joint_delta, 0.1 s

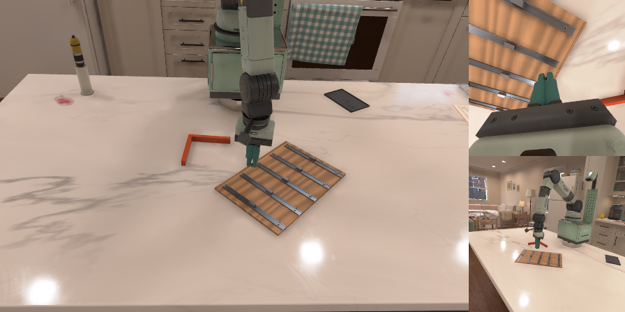R joints 1 52 7 113 -18 17 -148, 431 2 54, 0 1 -100, -21 -98 -1, 4. Camera 1155 -93 649, -78 5 -62, 3 100 4

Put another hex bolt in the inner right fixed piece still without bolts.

R513518497478491503490496
